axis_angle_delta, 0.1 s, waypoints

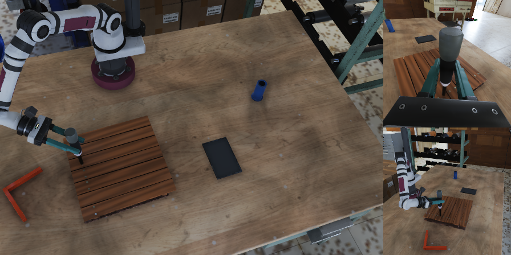R 391 -184 173, 51 80 -31, 85 -53 0, 29. Camera 1003 -117 1210, -47 24 -85, 32 94 8

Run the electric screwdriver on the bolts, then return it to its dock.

position: 0.0 0.0 -0.4; rotation: -0.92 0.05 -0.39 0.2; gripper: 0.0
